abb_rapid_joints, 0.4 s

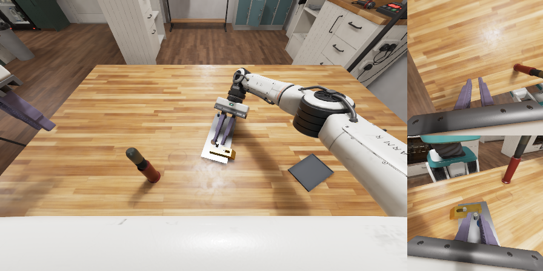R joints 75 6 -97 30 -54 104 57, 452 -66 42, -65 33 -69, 52 85 -8, 24. L joints 76 80 -55 106 94 -111 17, 380 442 232, 0 0 -100, -14 -99 0, 20. Torso joints 323. Base. Head 0 55. Camera 142 0 521, 57 0 -82, 0 -100 0
T_ROB_R: MoveAbsJ [75.4,5.8,-96.7,29.6,-54.4,103.8,57.4], vmax, fine, tool0;
T_ROB_R: g_MoveTo 24.1;
T_ROB_L: MoveAbsJ [75.8,80.1,-54.7,105.5,93.6,-111.3,17.2], vmax, fine, tool0;
T_ROB_L: g_MoveTo 20.3;
Set_torso [322.5];
Set_base [0.0,0.0,0.0];
Set_head [0.0,55.0];

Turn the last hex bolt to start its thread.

T_ROB_R: MoveAbsJ [75.5,5.9,-96.7,29.8,-54.4,103.6,57.4], vmax, fine, tool0;
T_ROB_R: g_MoveTo 25.7;
Set_base [-0.2,0.0,0.0];
